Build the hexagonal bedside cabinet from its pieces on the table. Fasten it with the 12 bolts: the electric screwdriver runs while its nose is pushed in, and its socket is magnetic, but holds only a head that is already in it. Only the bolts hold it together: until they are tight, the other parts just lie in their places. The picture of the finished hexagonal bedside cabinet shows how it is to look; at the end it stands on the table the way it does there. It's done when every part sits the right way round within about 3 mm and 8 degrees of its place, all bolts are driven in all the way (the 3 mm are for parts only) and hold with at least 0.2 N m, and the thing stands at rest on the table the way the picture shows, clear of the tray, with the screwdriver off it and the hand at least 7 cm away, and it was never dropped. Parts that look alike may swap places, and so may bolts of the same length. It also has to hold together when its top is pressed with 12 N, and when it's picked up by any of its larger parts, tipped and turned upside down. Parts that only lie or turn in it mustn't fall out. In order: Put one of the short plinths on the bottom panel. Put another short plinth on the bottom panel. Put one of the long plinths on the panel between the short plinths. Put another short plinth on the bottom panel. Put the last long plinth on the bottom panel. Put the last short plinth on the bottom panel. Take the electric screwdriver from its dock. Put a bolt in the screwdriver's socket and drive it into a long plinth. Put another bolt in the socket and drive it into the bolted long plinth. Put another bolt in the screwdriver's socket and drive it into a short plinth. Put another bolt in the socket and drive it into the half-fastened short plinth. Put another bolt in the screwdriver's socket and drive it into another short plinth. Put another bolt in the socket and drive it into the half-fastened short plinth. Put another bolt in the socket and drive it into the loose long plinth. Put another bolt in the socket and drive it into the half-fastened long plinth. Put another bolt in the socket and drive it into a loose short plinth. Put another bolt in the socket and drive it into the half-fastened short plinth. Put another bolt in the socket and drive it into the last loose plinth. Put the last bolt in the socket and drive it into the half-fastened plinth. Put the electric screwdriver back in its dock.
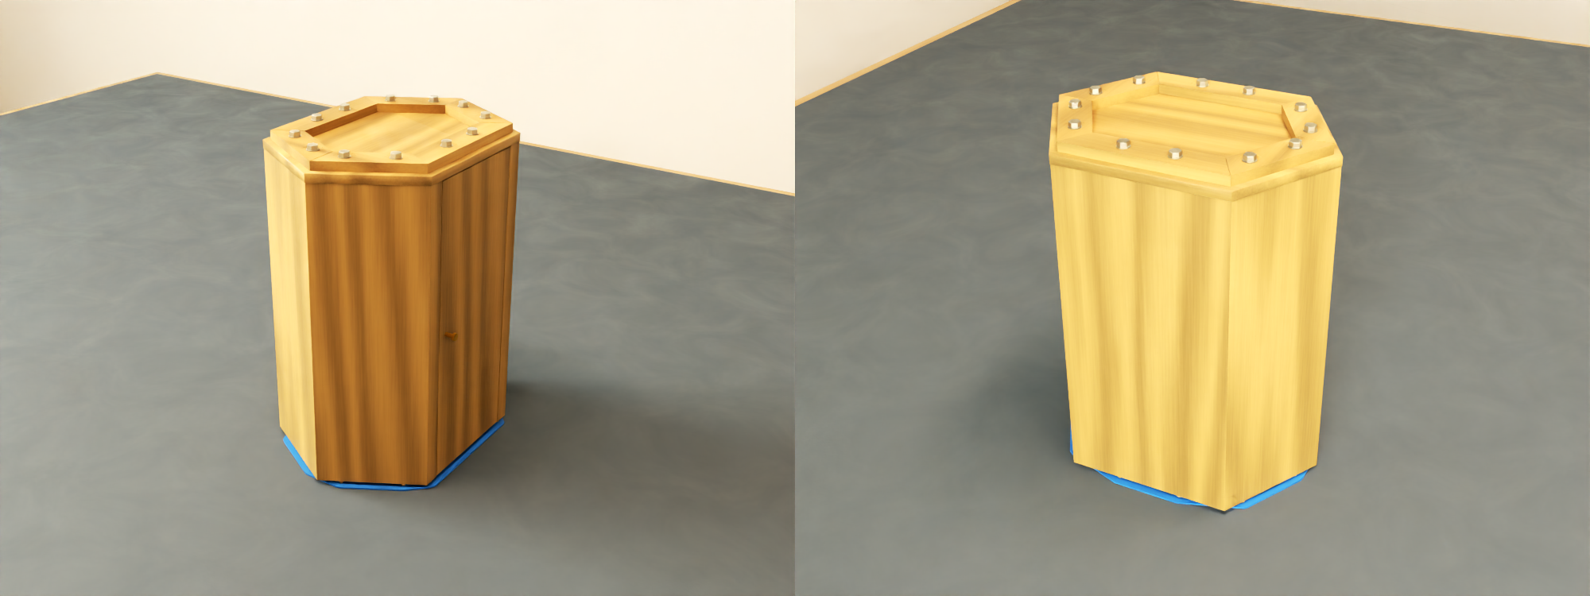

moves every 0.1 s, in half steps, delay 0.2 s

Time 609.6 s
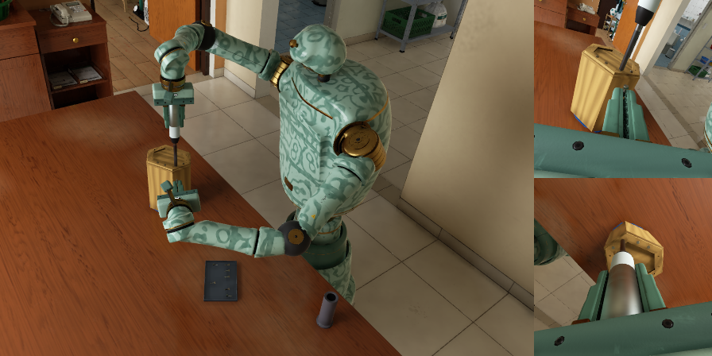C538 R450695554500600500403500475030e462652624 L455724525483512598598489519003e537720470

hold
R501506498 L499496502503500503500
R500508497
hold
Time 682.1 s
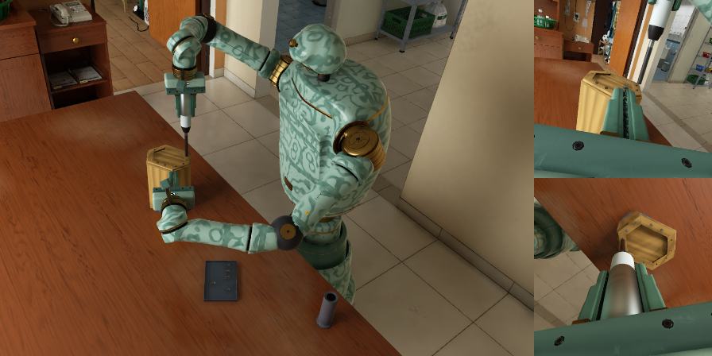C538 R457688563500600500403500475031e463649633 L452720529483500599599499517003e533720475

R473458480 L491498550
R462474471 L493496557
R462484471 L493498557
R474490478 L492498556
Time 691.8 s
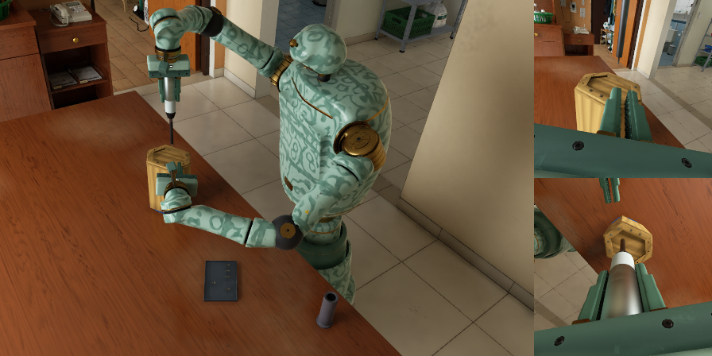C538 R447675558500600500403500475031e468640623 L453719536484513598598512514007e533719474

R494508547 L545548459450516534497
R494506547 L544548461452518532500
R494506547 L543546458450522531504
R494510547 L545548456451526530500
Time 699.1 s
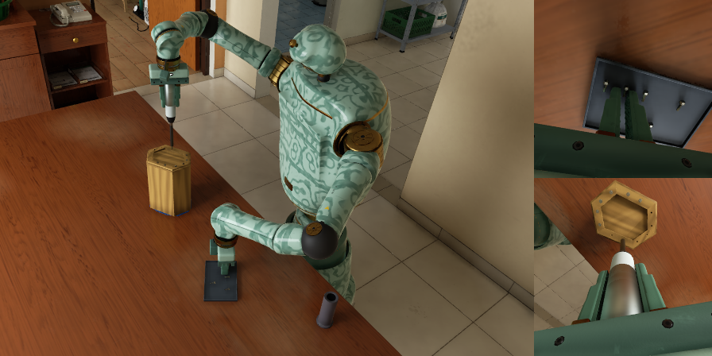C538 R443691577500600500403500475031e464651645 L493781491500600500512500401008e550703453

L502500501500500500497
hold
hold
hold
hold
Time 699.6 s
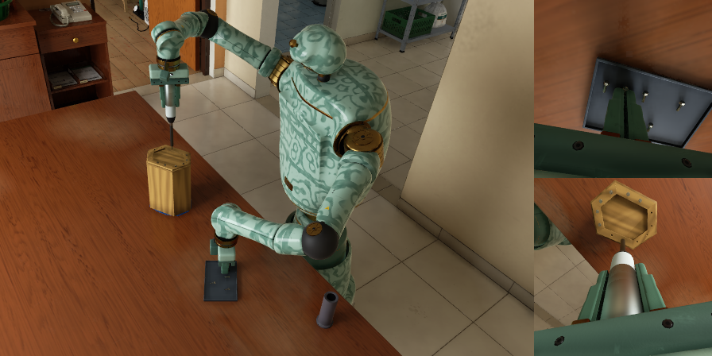C538 R443692577500600500403500475031e464651645 L493781491500600500512500401002e550703453

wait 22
R500502503
R502502504
hold
hold
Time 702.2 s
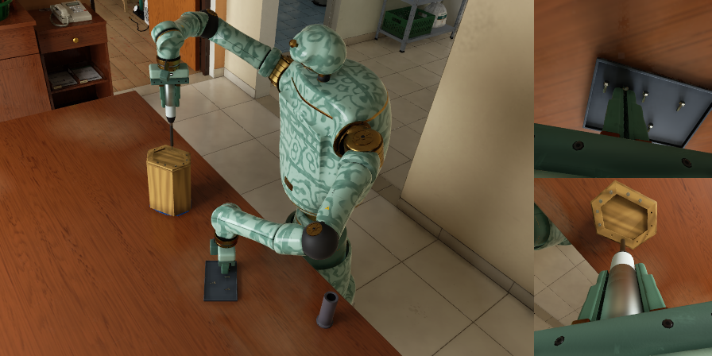C538 R443692578500600499403500475031e464651645 L493781491500600500512500401002e550703453

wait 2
R500500503
R502500504
hold
R500498500
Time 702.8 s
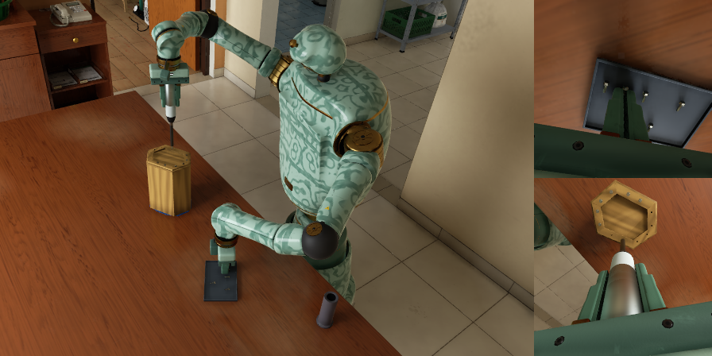C538 R443692578500600499403500475031e464651646 L493781491500600500512500401002e550703453

R500498497
hold
R501498498
hold
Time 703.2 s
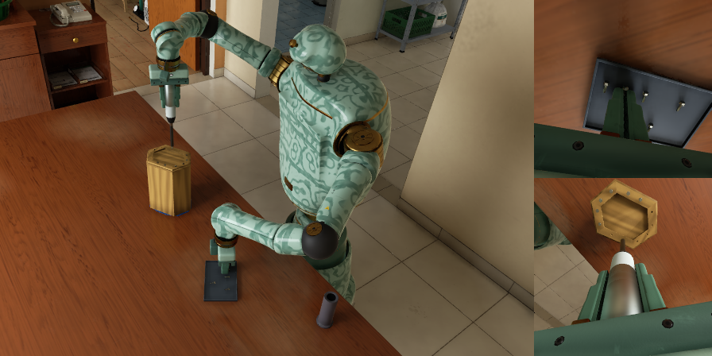C538 R443692578501600500403501475031e464651646 L493781491500600500512500401002e550703453

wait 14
R501500498 L500494500
R501504498 L500486500
R502506501 L498476499502498501500
R503508503 L498466499504496501500
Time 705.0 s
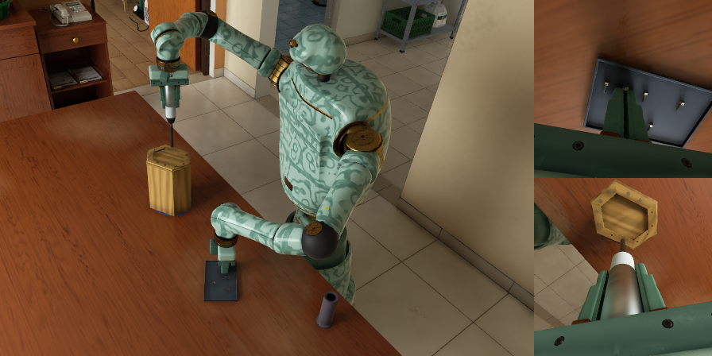C538 R443693577501600500403501475031e464651645 L493781491500600500512500401002e550702453

R502508501 L491458508513488500500
R502512501 L482454521523478498500
L471454531533466499500
L465454538540460499500
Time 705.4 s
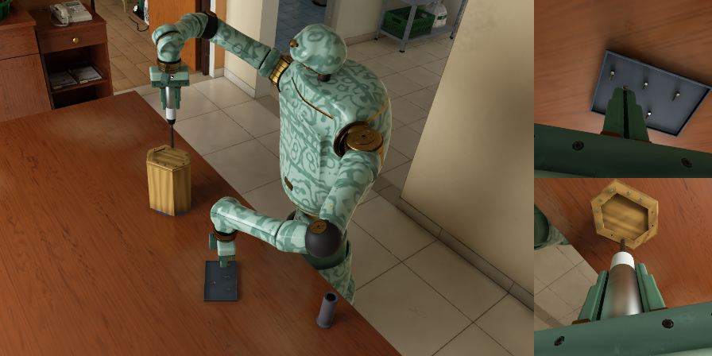C538 R444694578500600500403500475031e463652646 L492773492500600506518506402002e551700451

L458454540544458495500
R500508500 L454452539545458493500e498526509
L456450539545458491500
L461450537546460486500
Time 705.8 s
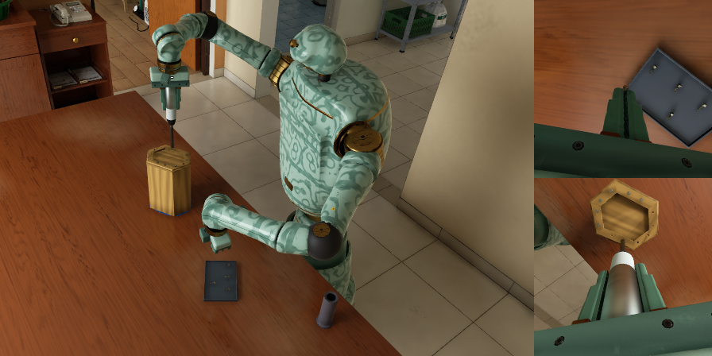C538 R444694578500600500403500475031e463652646 L484763500496594534546532417002e552702452

L461448537547462485500
L459446539547464482500
L460446542546468479500
L458448543546470476500
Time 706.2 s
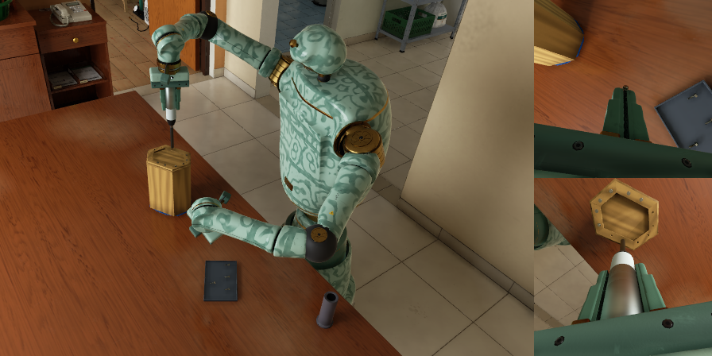C538 R443694578500600500403500475031e463652646 L475753508491579561570548448002e550707454

R502508501 L458450540548472475500
L458448538547474472500
L460446535549476470500
L460444535550480469500
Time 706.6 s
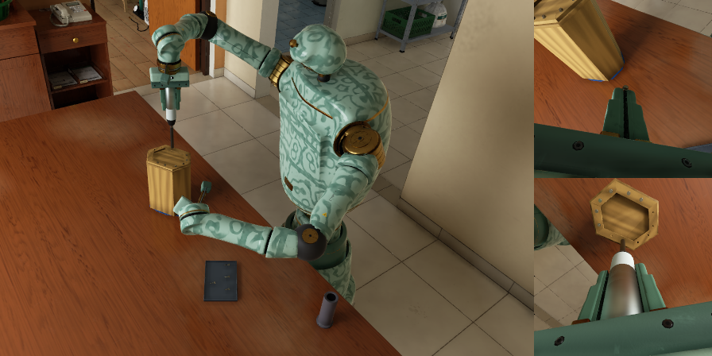C538 R444694578500600500403500475031e463652646 L467742517488556582587546481002e545711459

R501508498 L462444533550484466500
L461444530548486465500
L464450527547488466500
L467454527544492469500
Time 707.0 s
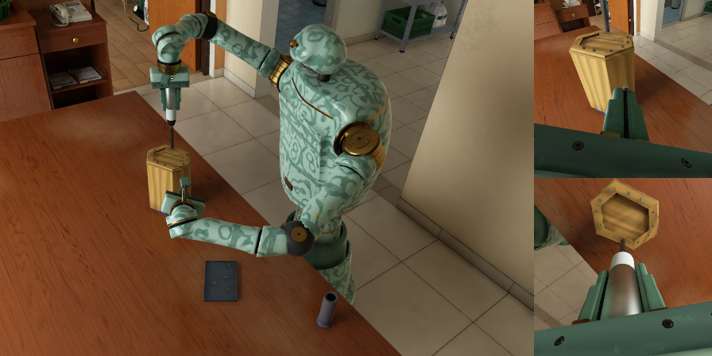C538 R444695578500600500403500475031e463652646 L458730524486527595597525507002e539715466

R500508500 L475464521533494476500
L484476513520496486500
L493488505511498493500
R500508500
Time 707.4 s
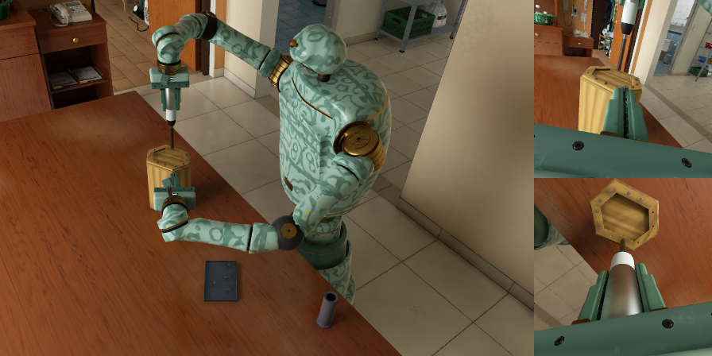C538 R443695578500600500403500475031e463652646 L452721529484503599599501516002e533718473

hold
R500508500
hold
hold
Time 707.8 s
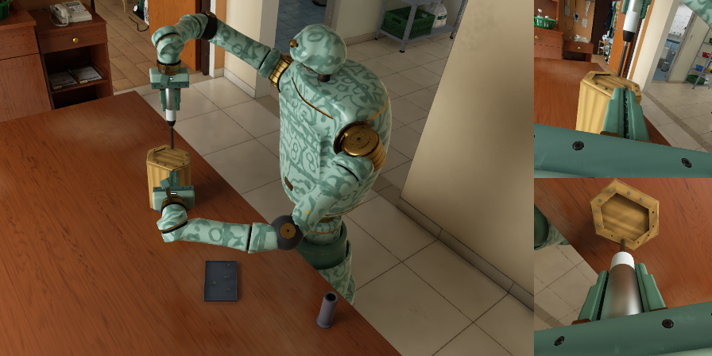C538 R443695578500600500403500475031e463652646 L452720529484500599599499516002e533719474

hold
R500508500
hold
hold
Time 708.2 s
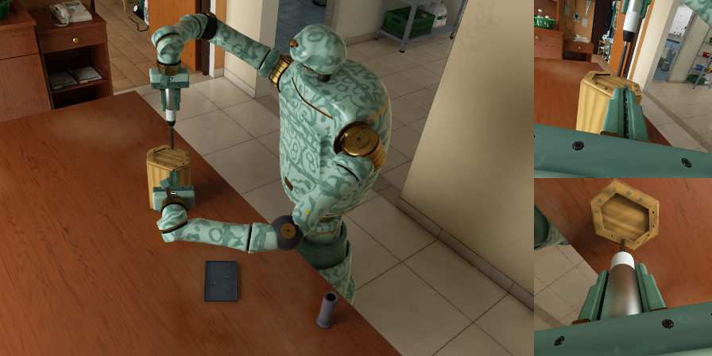C538 R443695578500600500403500475031e463653646 L452720529484500599599499516002e533719474

hold
R500508500
hold
hold
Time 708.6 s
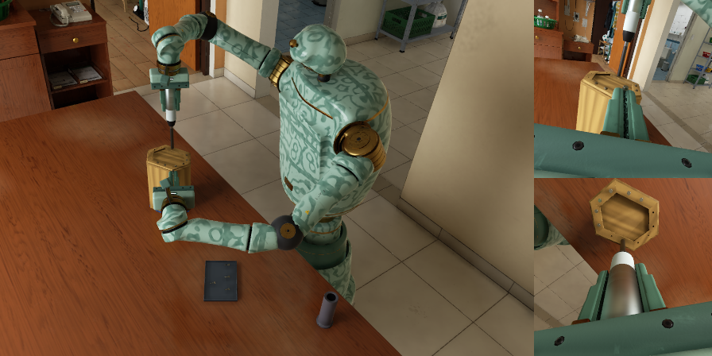C538 R443695578500600500403500475031e463653646 L452720529484500599599499516002e533719474

R500508500
hold
R500510500
hold
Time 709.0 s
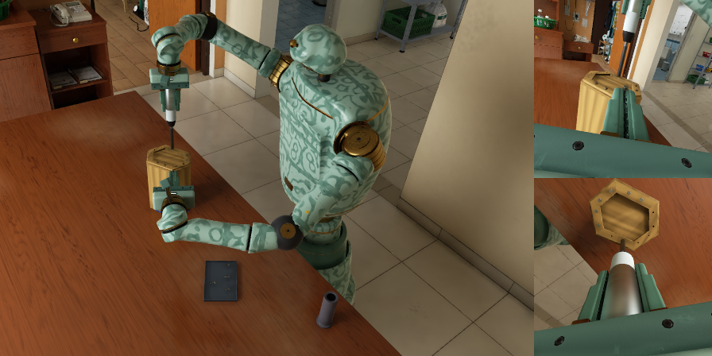C538 R443695578500600500403500475031e463653646 L452720529484500599599499516002e533719474

hold
hold
hold
hold
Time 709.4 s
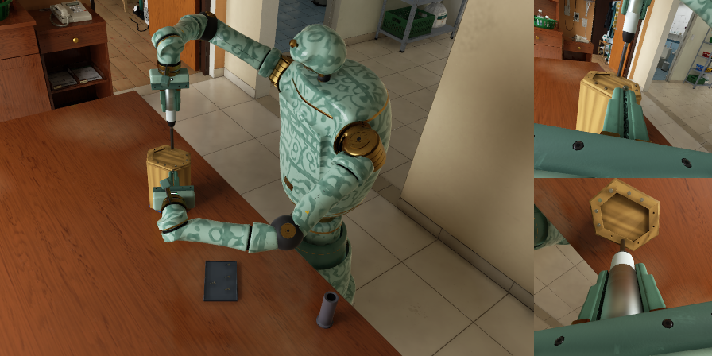C538 R443695578500600500403500475031e463653646 L452720529484500599599499516002e533719474

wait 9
R502506501
R502498501
R502488501
R502476501
R502462501 L500498503
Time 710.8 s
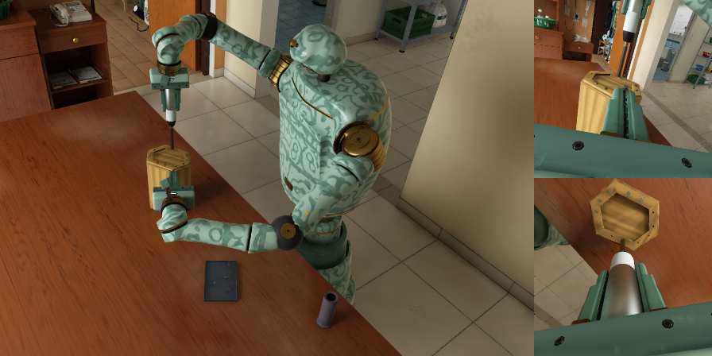C538 R443695578500600500403500475031e463653646 L452720529484500599599499516002e533719474

R503444503 L501496508
R503434500 L501498517
R502434491 L500500528
R501444480 L498500540
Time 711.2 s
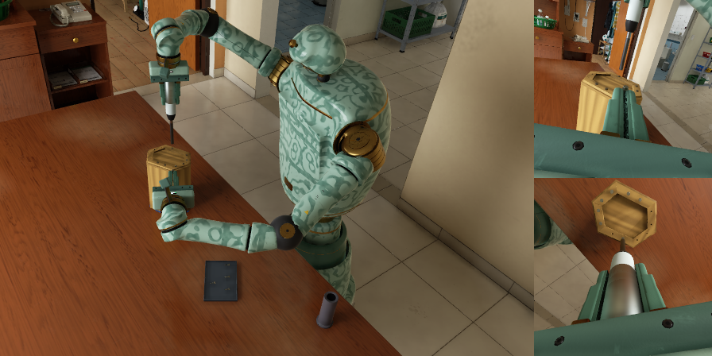C538 R443688578500600500403500475031e465649645 L451720530484500599599499516002e533719474

R503462466 L494500550
R506480453 L493500555
R509490442 L493500557
R512492439 L493498557
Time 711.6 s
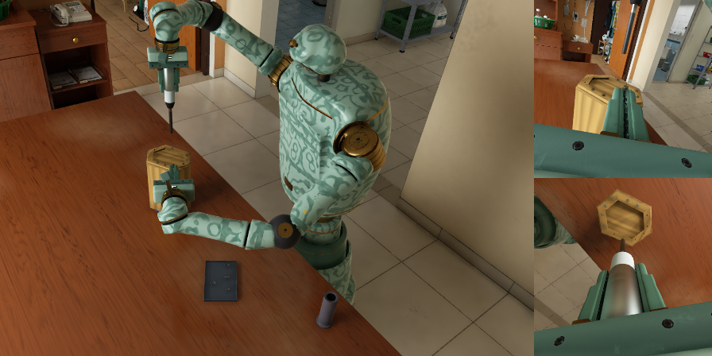C538 R444677574501600500403501475031e467642639 L450720538484500599599499516002e531721477

R513492441 L492498553
R513492448 L493500549
R511494462 L493500536
R508496478 L496500523
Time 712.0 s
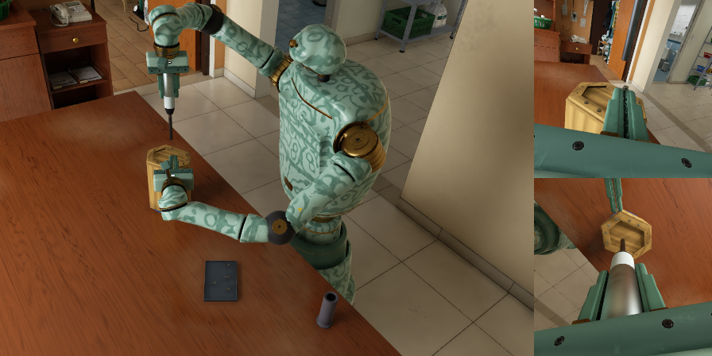C538 R445675561501600500403501475031e468640627 L449720549484500599599499516002e529722482

R505496491
hold
hold
hold
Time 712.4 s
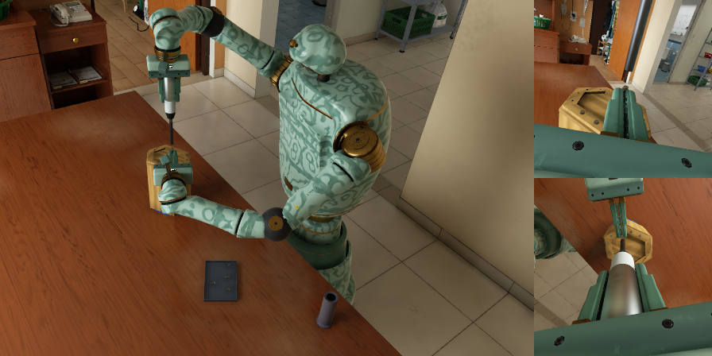C538 R447675556500600500403500475031e469640622 L447720555484500599599499516002e527723485

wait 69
L502496501
L499488504
L496482507
L498480509
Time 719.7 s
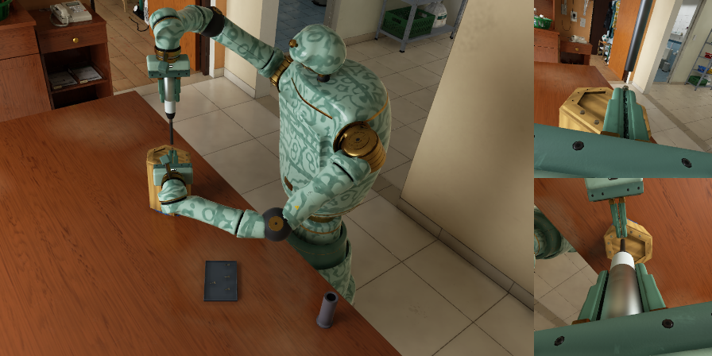C538 R447675556500600500403500475031e469640622 L447720555484500599599499516002e527723485

L500482506
L502484501
L502488501
L502490501
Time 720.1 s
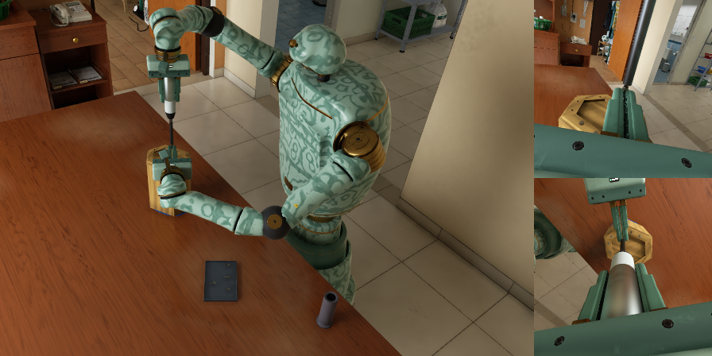C538 R447675556500600500403500475031e469640622 L447716556484500599599499516002e526722485

L502490501
L502490501
L502488501
L502486501
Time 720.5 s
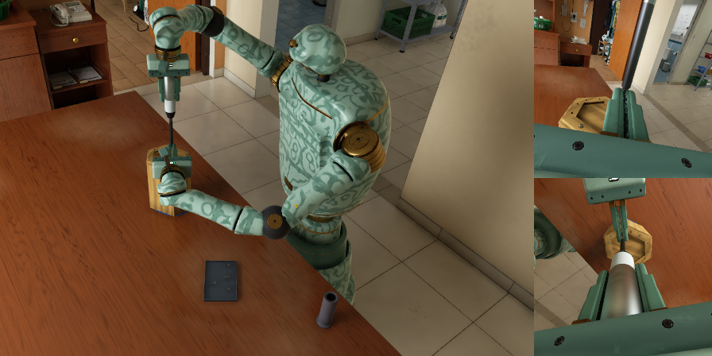C538 R447674556500600500403500475031e469639622 L447715556484500599599499516002e526721485

L502486501
hold
hold
L502496501
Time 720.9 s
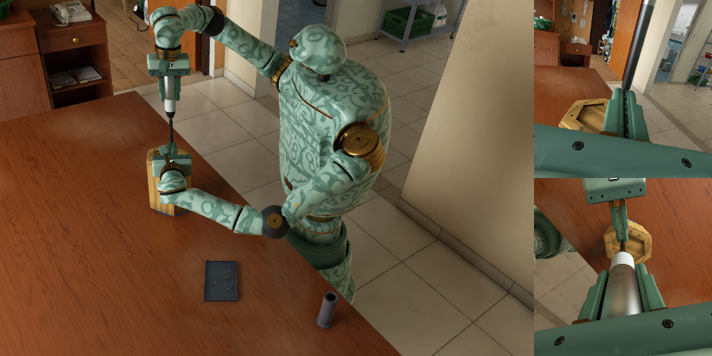C538 R447673556500600500403500475031e469639621 L447714556484501599599499516002e526720485

L502500501
L502502501
L502502501
L502500501
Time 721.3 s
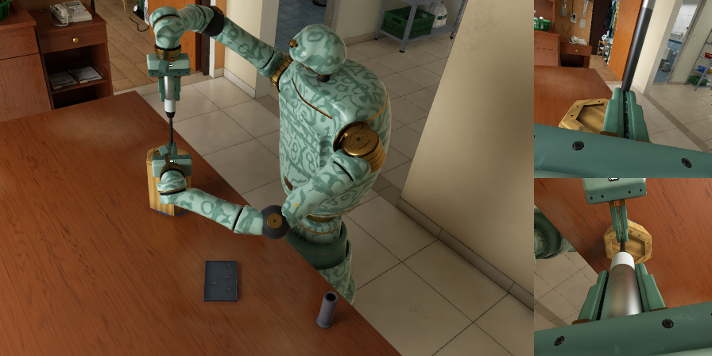C538 R447674556500600500403500475031e469639621 L447714556484500599599499516003e526720485

hold
L502498501
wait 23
L502498501500500500512
hold
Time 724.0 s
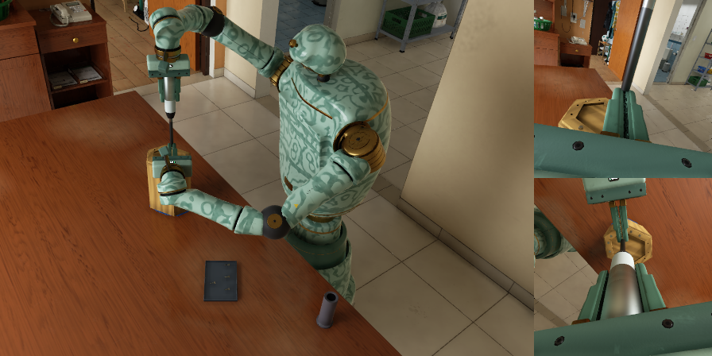C538 R447674556500600500403500475031e469639621 L447714556484500599599499516002e526721485

hold
hold
L502500494
L504500483
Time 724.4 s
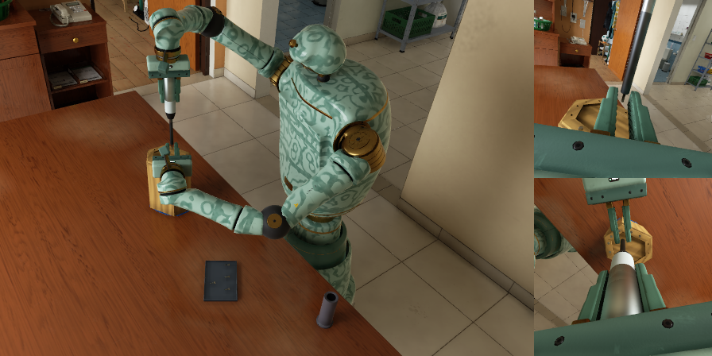C538 R447675556500600500403500475031e469640622 L447714556484500599599499516014e526721485

L508500462
L514500436
R503498503 L520506420495500503497
R504500508 L526518420484502513509
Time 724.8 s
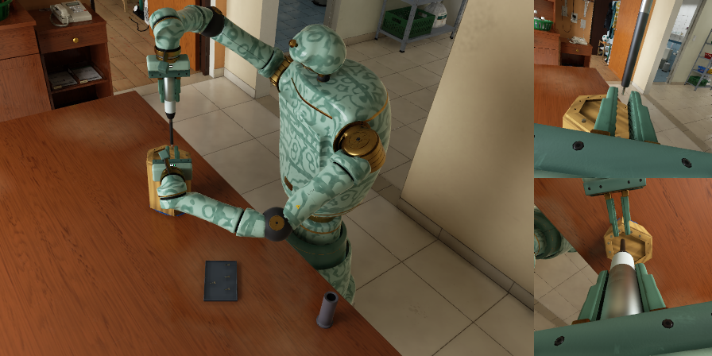C538 R447675556500600500403500475031e469640622 L448714551484500599599499516014e527720483

R506504521 L531530432473506522497
R507508538 L537538447461508530497
R506512549 L540544455452510535503
R507512553 L543544458449512536500
